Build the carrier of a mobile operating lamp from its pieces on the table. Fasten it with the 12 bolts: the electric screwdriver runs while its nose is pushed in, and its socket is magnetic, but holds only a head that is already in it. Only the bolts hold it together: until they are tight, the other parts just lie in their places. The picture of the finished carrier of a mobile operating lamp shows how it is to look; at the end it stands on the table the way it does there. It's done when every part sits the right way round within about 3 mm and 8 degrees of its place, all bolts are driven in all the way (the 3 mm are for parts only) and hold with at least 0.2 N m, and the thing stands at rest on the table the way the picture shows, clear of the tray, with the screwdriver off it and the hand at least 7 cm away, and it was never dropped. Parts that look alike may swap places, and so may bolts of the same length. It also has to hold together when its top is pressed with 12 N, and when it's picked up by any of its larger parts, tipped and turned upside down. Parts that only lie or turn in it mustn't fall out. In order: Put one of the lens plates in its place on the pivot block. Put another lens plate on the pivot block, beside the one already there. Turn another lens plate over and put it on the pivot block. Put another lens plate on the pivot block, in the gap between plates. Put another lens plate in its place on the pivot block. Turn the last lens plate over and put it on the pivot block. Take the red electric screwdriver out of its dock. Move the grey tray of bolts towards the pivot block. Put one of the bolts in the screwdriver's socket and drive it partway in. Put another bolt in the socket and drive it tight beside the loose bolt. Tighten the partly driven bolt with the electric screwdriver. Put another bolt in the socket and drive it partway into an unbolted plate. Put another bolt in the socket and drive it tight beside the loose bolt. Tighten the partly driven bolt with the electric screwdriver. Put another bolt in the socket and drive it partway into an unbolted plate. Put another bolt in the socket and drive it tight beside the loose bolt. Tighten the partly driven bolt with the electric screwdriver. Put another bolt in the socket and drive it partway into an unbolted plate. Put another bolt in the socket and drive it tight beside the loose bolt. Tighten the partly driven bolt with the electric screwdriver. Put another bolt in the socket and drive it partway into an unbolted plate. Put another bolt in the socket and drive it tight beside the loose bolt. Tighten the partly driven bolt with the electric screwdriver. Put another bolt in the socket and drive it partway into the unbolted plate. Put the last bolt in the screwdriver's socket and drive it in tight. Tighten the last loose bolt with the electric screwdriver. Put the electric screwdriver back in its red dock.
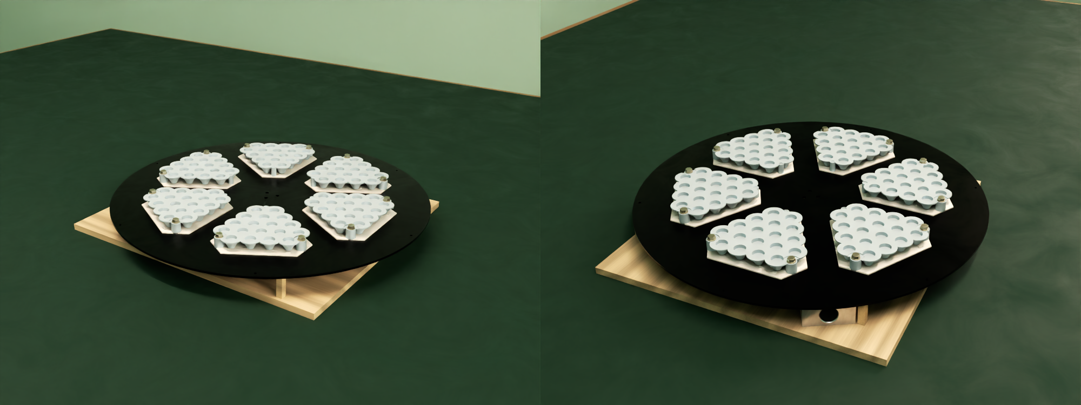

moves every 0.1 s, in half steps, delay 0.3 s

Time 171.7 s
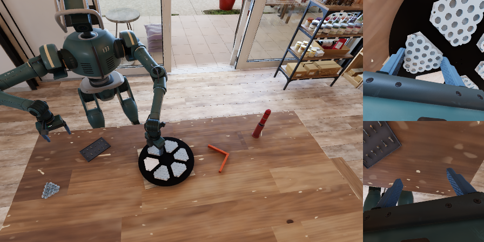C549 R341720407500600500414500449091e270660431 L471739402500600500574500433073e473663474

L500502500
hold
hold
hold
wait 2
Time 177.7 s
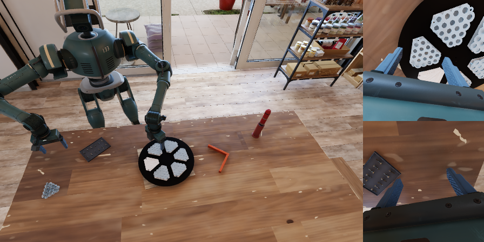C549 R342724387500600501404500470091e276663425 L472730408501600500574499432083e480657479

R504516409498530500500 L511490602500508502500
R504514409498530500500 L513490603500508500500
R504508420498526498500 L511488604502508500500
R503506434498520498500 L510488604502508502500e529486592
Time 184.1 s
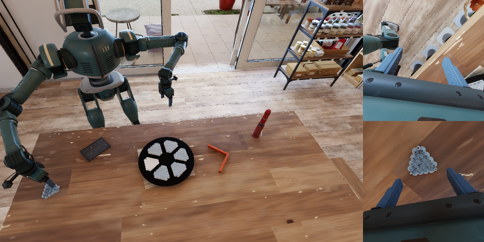C549 R342731348500600500407500537091e302669411 L482721483500600500558500418083e504651554

R488518492500562500500
R489516494500560500500
R491516494500558500500
R491518494500556500500
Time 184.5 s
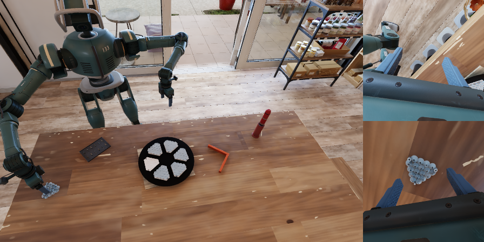C549 R340735347500600500430500571091e302671411 L482721483500600500558500418083e504651554

R491522496500546500500
R493524495500536500500
R495526497500522500500
R498528498500508500500
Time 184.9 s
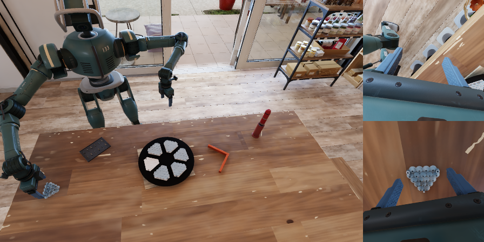C549 R338739345500600500468500595091e304673411 L482721483500600500558500418083e504651554

R500524500500502500500
R502516500
R500508500
R500504500500500500495
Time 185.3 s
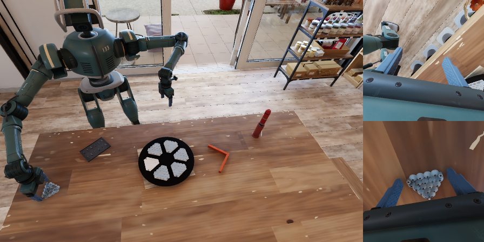C549 R336745345500600500486500599091e305675411 L482721483500600500558500418083e504651554

hold
hold
R500500502500498500495
hold
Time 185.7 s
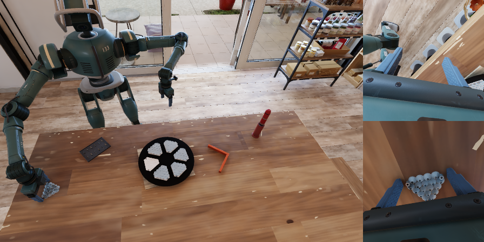C549 R337747345500600500486500599087e306676412 L482721483500600500558500418083e504651554

R500500500500500500495
hold
R500500500500500500495
hold
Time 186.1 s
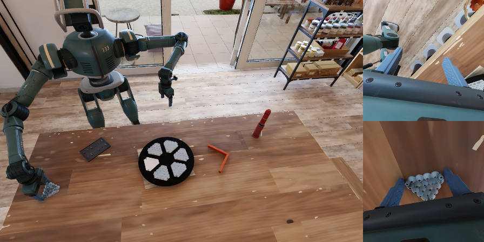C549 R337747345501600500485500599078e306676412 L482721483500600500558500418083e504651554

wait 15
R500496500 L497498496498500502500
R500492500 L492496489495498507508
R500482500 L479494478490496519500
R500468500 L464492463484496530500
R503460504 L451488451478494541500
